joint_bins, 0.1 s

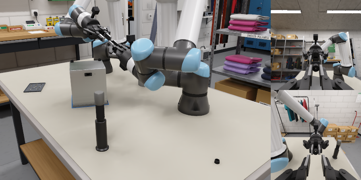R joints 31 11 116 181 37 150, 378 155 1106, 0 94 -34, 100 0 0, 28. L joints -31 8 124 8 36 -29, 378 228 1081, -1 -94 33, -100 1 0, 16. Camera 965 1124 1275, -58 -74 -35, -79 62 0

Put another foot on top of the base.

128 128 128 128 128 128 83 128 128 128 128 128 128 0
